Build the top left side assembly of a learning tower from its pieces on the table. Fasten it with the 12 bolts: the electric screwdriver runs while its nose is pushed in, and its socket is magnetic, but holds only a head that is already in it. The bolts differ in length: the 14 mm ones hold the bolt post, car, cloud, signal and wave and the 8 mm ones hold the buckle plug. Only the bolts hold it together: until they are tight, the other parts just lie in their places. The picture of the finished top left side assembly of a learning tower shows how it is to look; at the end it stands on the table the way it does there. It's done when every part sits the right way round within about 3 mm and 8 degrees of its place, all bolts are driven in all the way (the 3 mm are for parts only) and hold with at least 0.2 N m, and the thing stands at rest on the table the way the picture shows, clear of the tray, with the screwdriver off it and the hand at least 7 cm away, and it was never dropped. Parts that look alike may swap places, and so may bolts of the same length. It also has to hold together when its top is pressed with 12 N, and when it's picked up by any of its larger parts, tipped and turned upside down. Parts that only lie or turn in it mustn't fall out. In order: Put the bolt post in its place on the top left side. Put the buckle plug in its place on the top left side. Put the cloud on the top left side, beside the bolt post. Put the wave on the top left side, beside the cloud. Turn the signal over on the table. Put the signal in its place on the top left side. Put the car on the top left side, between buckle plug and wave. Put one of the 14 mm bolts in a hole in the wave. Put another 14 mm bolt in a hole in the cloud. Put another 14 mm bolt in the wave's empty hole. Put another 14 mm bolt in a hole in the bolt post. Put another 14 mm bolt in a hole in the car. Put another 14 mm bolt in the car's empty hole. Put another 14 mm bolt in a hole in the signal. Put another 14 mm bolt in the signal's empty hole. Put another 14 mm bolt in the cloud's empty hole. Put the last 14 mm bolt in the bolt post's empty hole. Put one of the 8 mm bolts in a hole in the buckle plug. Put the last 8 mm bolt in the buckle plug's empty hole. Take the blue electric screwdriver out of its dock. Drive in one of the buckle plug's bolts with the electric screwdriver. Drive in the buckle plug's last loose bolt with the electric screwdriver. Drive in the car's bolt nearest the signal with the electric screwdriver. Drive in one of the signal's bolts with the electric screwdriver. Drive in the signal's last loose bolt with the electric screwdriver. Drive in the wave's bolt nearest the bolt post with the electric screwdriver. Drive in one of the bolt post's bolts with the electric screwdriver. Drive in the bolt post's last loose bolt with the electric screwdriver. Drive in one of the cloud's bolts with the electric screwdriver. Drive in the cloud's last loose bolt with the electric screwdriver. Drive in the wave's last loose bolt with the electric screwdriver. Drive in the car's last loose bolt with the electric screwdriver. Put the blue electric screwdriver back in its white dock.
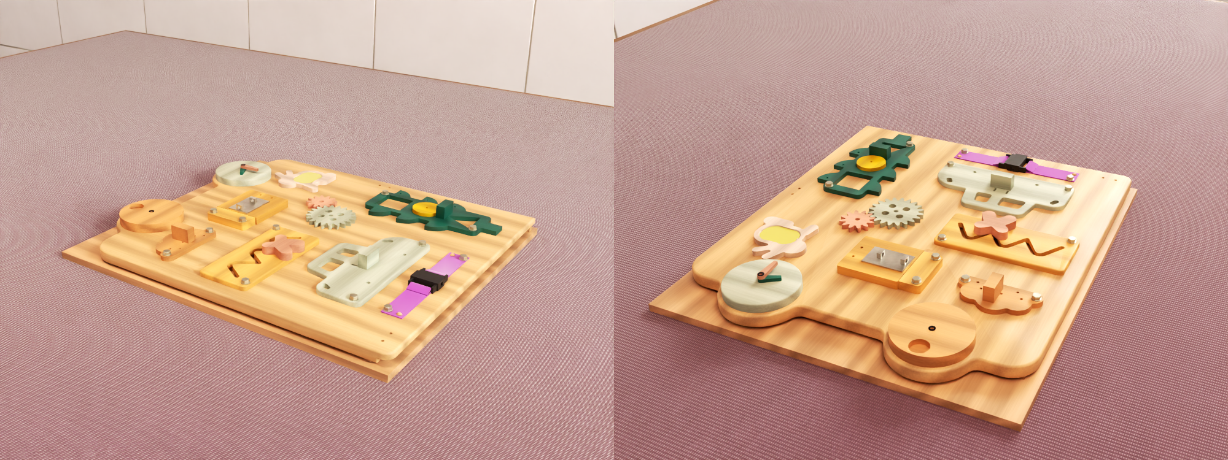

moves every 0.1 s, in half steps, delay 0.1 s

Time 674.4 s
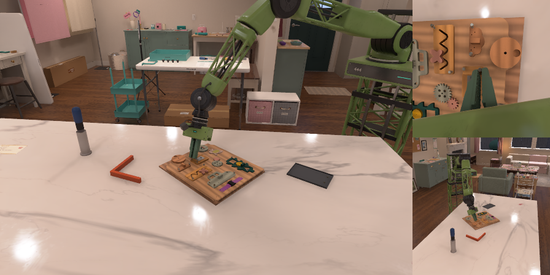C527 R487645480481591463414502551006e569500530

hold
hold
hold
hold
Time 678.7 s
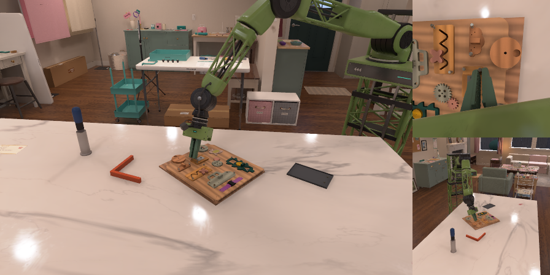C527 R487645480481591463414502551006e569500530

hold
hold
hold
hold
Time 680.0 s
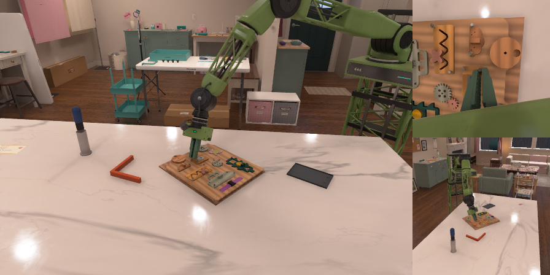C527 R487645480481591463414502551006e569500530

hold
hold
hold
hold
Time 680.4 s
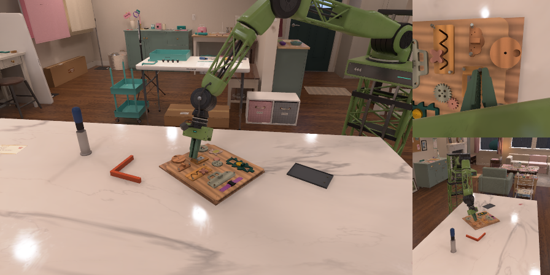C527 R487645480481591463414502551006e569500530

hold
hold
hold
hold
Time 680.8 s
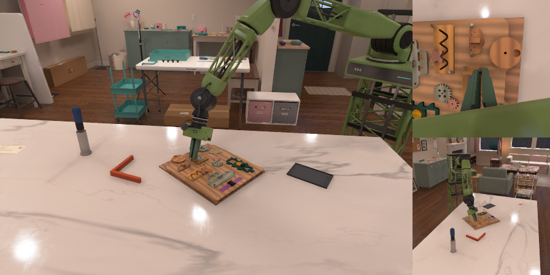C527 R487645480481591463414502551006e569500530

hold
hold
hold
hold
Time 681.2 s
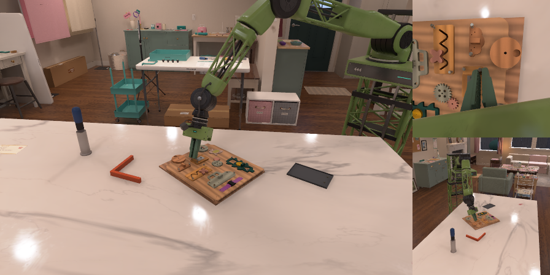C527 R487645480481591463414502551006e569500530

hold
hold
hold
hold
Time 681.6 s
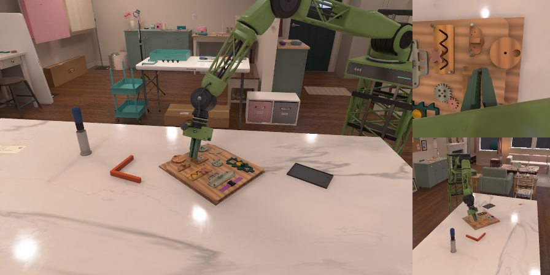C527 R487645480481591463414502551006e569500530

hold
hold
hold
hold
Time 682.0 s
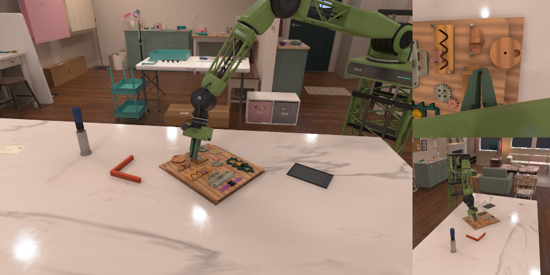C527 R487645480481591463414502551006e569500530

hold
hold
hold
hold
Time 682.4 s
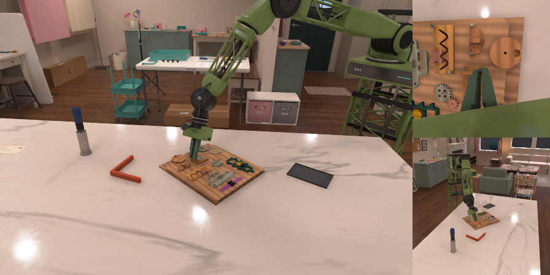C527 R487645480481591463414502551006e569500530

hold
R500502500
R500498500
hold
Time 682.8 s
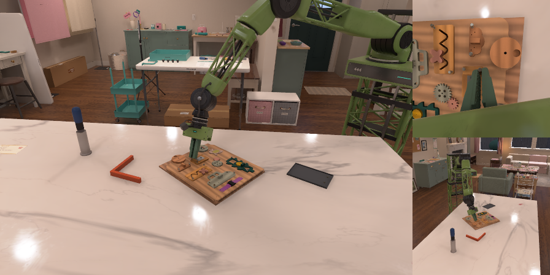C527 R487645480481591463414502551006e569499530

R500498500501500502515
R500500500500500500504
R499500498500500500500
R502494499
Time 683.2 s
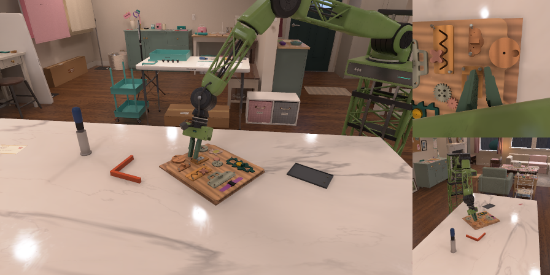C527 R487645480481591464414502551010e569499530

R503486498
R504470499
R511460498501502502500
R530462494503506505500
